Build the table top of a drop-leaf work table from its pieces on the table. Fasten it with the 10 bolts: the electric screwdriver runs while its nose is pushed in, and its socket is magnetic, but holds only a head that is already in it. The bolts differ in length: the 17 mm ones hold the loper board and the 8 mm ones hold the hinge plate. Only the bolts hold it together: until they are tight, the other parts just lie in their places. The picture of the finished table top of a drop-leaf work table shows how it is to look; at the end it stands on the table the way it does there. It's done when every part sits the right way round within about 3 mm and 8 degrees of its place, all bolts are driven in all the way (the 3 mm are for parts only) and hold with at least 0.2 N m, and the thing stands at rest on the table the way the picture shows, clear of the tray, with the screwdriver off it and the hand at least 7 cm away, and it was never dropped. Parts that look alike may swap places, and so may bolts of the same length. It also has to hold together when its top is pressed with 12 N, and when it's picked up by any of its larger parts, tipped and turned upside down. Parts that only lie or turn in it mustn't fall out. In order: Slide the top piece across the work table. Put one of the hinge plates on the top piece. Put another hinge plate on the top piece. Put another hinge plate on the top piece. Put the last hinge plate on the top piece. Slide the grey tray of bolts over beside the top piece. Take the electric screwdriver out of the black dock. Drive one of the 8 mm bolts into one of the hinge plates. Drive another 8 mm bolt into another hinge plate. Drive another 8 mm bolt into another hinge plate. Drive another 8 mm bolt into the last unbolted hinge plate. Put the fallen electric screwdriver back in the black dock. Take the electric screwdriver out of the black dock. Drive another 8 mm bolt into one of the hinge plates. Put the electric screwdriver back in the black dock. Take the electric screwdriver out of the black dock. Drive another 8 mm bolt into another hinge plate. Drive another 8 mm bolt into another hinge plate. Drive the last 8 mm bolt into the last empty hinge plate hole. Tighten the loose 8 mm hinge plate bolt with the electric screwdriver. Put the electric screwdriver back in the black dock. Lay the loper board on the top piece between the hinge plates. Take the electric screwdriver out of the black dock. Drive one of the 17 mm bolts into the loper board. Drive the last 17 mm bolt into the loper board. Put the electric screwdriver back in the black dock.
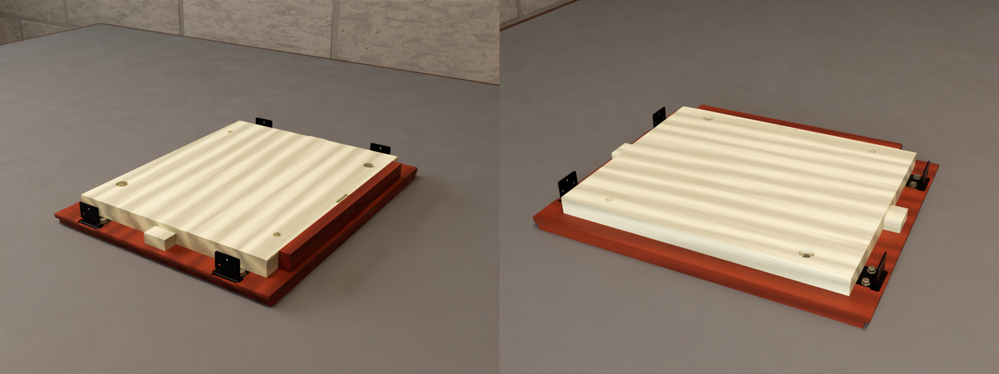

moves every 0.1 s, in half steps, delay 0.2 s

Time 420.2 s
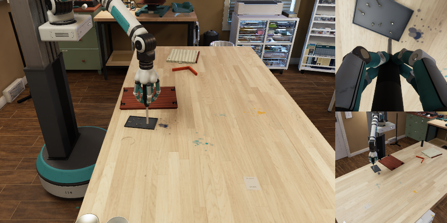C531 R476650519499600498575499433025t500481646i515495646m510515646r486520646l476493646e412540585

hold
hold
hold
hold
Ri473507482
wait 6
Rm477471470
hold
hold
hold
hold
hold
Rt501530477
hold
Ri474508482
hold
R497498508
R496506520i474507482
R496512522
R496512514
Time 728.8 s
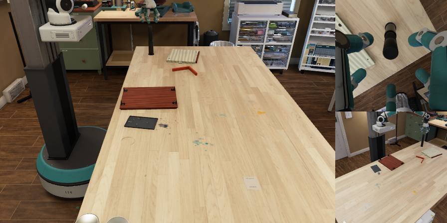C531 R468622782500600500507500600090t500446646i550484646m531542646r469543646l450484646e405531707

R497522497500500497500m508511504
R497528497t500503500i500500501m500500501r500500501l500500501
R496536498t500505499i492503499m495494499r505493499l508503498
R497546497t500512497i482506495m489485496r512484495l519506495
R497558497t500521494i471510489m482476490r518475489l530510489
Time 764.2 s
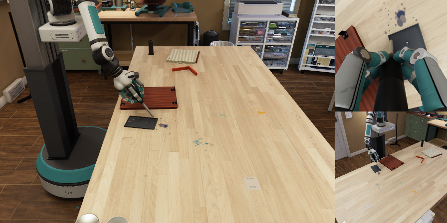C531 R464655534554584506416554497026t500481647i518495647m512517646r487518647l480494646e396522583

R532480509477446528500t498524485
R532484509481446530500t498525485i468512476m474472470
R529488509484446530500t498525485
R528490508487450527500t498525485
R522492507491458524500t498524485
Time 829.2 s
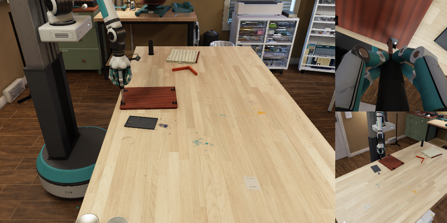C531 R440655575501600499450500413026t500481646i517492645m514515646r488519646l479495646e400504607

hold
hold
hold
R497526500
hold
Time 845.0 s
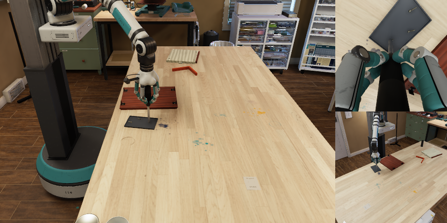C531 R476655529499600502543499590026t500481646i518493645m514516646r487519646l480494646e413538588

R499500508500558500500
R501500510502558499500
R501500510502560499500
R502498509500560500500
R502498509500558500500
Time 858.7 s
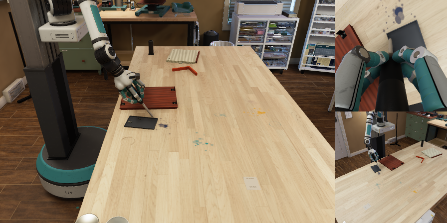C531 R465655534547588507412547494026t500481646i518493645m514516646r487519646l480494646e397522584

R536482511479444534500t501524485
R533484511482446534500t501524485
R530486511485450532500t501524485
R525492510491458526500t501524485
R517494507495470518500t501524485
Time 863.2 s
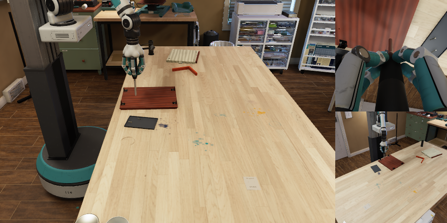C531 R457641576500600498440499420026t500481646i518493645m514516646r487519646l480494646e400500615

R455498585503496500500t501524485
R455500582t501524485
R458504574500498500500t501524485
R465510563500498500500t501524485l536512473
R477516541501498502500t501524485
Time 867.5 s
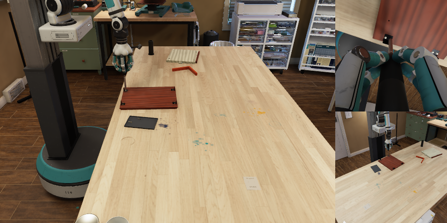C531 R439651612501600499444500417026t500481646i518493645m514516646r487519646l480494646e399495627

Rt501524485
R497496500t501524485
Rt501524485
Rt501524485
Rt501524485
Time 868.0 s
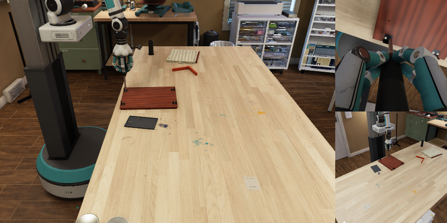C531 R438652612501600499444500417026t500481646i518493645m514516646r487519646l480494646e400496627

Rt501524485
Rt501524485
Rt501524485
Rt501524485
R499498498t501524485
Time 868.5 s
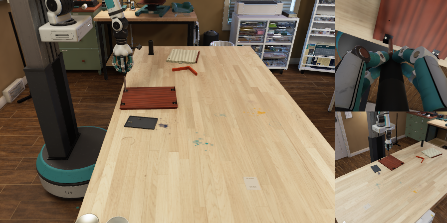C531 R438652612501600499444500417026t500481646i518493645m514516646r487519646l480494646e400496627

Rt501524485
R497498497t501524485
R499498496t501524485
R499500496t501524485
R500498497t501524485
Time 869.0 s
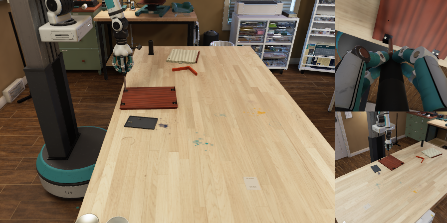C531 R438652611501600499444500417026t500481646i518493645m514516646r487519646l480494646e400496627

R501496502t501524485
Rt501524485
R498496504t501524485
R495496504t501524485
R493498501t501524485
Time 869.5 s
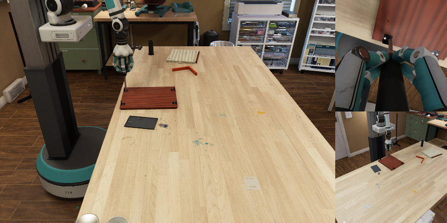C531 R439652611501600499444500417026t500481646i518493645m514516646r487519646l480494646e400496626

R493498498t501524485
R496498495t501524485
Rt501524485
R500500500t501524485
R501502502t501524485
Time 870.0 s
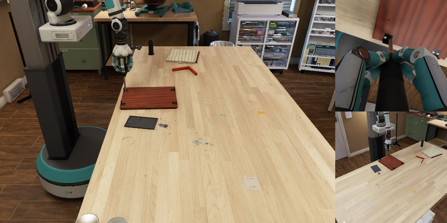C531 R438652611501600499444500417026t500481646i518493645m514516646r487519646l480494646e400496626

R500502500t501524485
R499502498t501524485
R499502498t501523485
Rt501523485
Rt501524485
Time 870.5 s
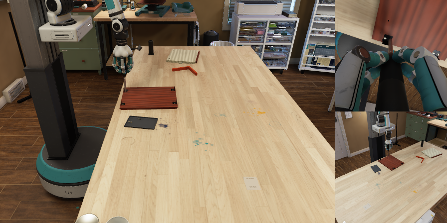C531 R439653611500600499444500417026t500481646i518493645m514516646r487519646l480494646e401497626

Rt501524485
R497502500t501523485
Rt501523485
Rt501523485
Rt501523485
Rt501523485
R499506498t501519489i471511478m479475478r519475480l530509479
R499508498t500508496i488505493m491490493r508490494l513504493
R497508500t500499500i500500501m500500501r500500501l501500500
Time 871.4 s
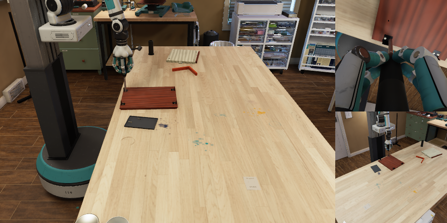C531 R439653611500600499444500417026t500481646i518493645m514516646r487519646l480494646e401497626

R497508500i501500500m500501500r500501500l499500500
hold
Rt500508497i488505494m490489493r508488494l513503494
R497506500t500518490i475510484m482478483r516476484l527508483
Rt500526482i465513472m476469471r523468472l537511471
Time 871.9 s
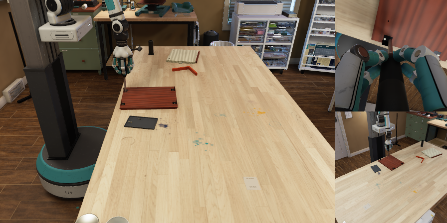C531 R439654611501600499444500417030t500479646i520492646m515518647r486521647l477493647e402497626

R497506500t500525483i466512473l536511472
hold
Rm476471472
hold
R494506500
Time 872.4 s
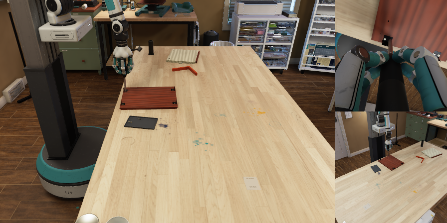C531 R439654611501600499444500417026t500481645i518493645m514516646r487519646l479494646e402497626

hold
R497506500
hold
R497506503
R496506501
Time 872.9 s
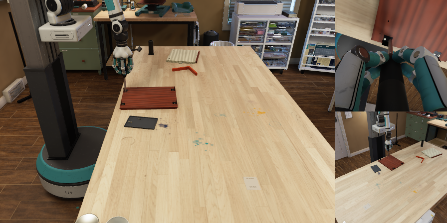C531 R438654611501600499444500417026t500481645i518493645m514516646r487519646l479494646e402498626

R494506500
R493508498500500500500l535511473
R496510498
R497514497r522470473
R497518500
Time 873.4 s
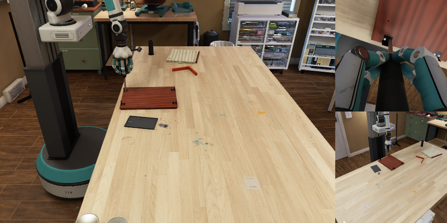C531 R438655611501600499444500417026t500481645i518493645m514516646r487519646l480494646e402498626

R497522500
R497526500
R497528500
hold
R497528500
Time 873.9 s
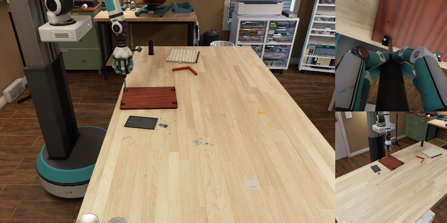C531 R438655611501600499444500417026t500481645i517493645m514516646r487519646l479494646e403498625

hold
Rl536508474
hold
hold
R497524500
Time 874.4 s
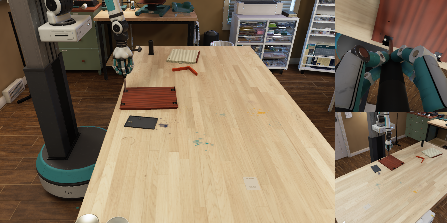C531 R438655611501600499444500417026t500481645i517490645m516514646r490520645l479497645e403498625

hold
hold
hold
hold
hold
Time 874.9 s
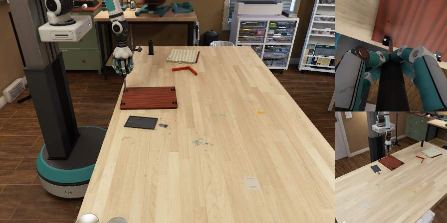C531 R438655612501600499444500417026t500481645i517490645m516514646r490520645l479497645e403498625

hold
R496516498
R496500498
R496494498
R496496498
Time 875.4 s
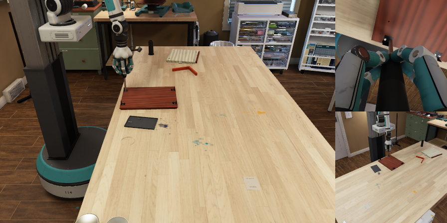C531 R438655612501600499444500417026t500481645i517490645m516514646r490520646l479497645e403498626

hold
hold
hold
R497500500
hold
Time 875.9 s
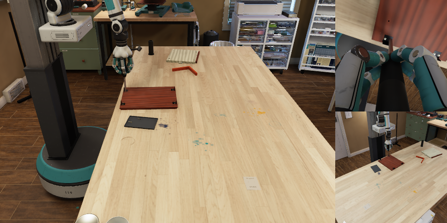C531 R438654611501600499444500417026t500481645i517490645m516514646r490520646l479497646e402497626

Rl536507473
hold
hold
hold
hold
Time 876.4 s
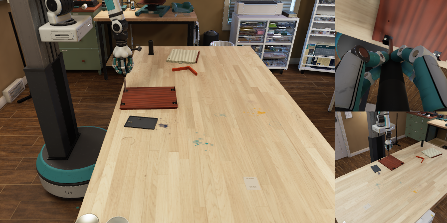C531 R438654612501600499444500417026t500481645i517490645m516514646r490520646l479497645e402497626

hold
hold
hold
hold
hold
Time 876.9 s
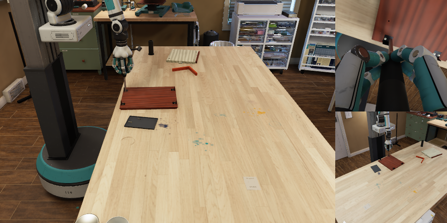C531 R438654612501600499444500417026t500481645i517490645m516514646r490520646l479497645e402497626

hold
hold
hold
hold
R510502499498500510500
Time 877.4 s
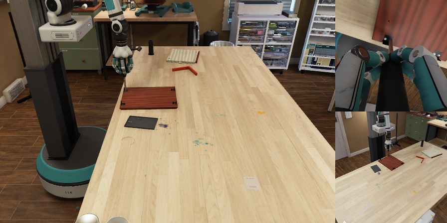C531 R438654612501600499444500417026t500481645i517490645m516514646r490520646l479497645e402497626

R524502500498500523500
R537504500499500530500l536508473
R540508500499500535500
R540510500498500537500
R538510498498500534500
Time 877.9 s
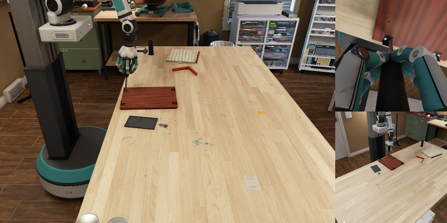C531 R444654612484599499445490417026t500481645i517490645m516514646r490520646l479497645e407501627

R530510498498500528500
R523510499499500520500
R514504498499500511500
R506496498498500504500
R504488499
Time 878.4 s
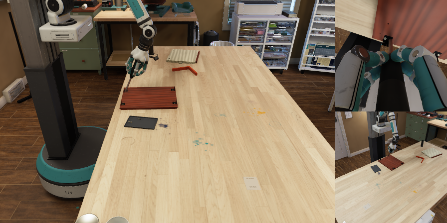C531 R452657612459591498449476417026t500481645i517490645m516514646r490520646l479497646e421514627

R504480499
R503484500
hold
hold
hold
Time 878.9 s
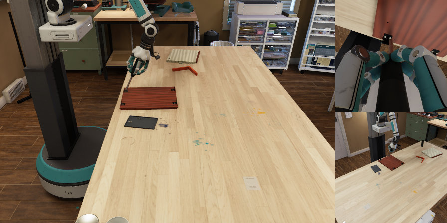C531 R453654612459591497449475418026t500481645i517490645m516514646r490520646l479497646e421514628

hold
hold
hold
hold
hold
hold
hold
hold
hold
Ri468515474
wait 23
Rl537507473
hold
hold
hold
hold
hold
hold
hold
hold
hold
hold
Rl537507472
hold
hold
hold
hold
hold
hold
Ri468516474
hold
hold
hold
hold
hold
hold
hold
hold
hold
Rt500524484
hold
hold
hold
Rl537508472
hold
hold
hold
hold
hold
hold
hold
hold
hold
hold
hold
hold
hold
hold
hold
hold
hold
hold
Rr519468474
hold
hold
Ri467515473
hold
hold
hold
hold
hold
hold
R496494501500500497500
R487486503499504490500
R476476505499508480500
R460466509496512469500
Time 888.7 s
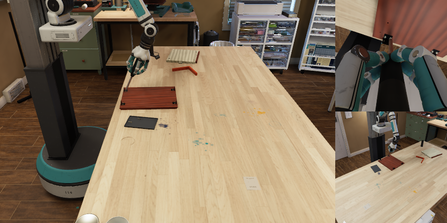C531 R453654612460592497449475418026t500481645i517490645m516514646r490520646l479497646e421514628

R450460512497514460500
R447464512499516459500
R453474510498514464500
R467488508500510476500
R480500504501506486500
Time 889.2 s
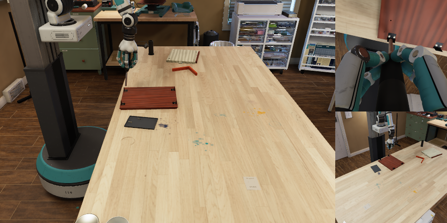C531 R442646615491600498434493426026t500481645i517490645m516514646r490520646l479497646e402496630

R490508501
R496508498
R499504498500500500500l537507471
hold
hold
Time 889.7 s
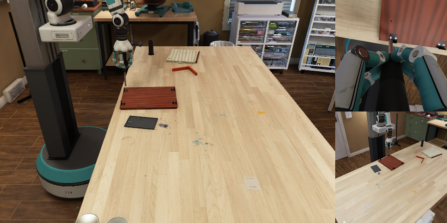C531 R439648616500600499431499428026t500481645i517490645m516514646r490520646l479497646e397493630

hold
hold
hold
hold
R497496500
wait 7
Rt500524485
hold
hold
Rm473474473l537508471
hold
hold
Rr519468473
hold
hold
hold
hold
R499500498
R499506498500500497500
R497508500
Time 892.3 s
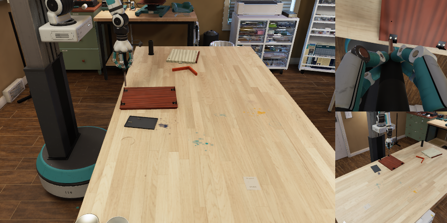C531 R439647616500600499431499428026t500481645i517490645m516514646r490520646l479497646e397493630

R496508498
R496508498
R497508500
R500506500
R500504500
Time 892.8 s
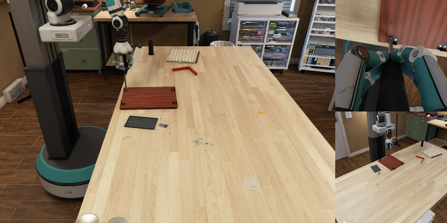C531 R439650615501600499431500428026t500481645i517490645m516514646r490520646l479497646e399494629

R497502500
R497502500
hold
R499500498
R499500498
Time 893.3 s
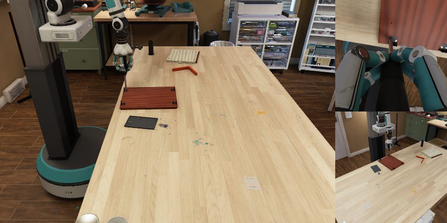C531 R439652616501600499431500428026t500481645i517490645m516514646r490520646l479497646e401496629

R499500498
R499500498
R497502500
R497496500
hold
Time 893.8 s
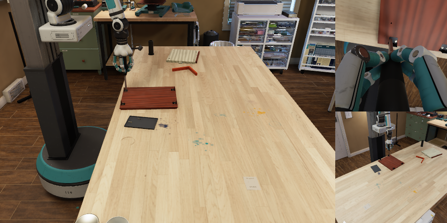C531 R439653615501600499431500428026t500481645i517490645m516514646r490520646l479497646e401496629

hold
hold
hold
hold
hold
hold
hold
hold
hold
hold
hold
hold
Ri468516474
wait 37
Rr520468473
Rt500524484
hold
R497496500
R496496501
R496498501
R497500500
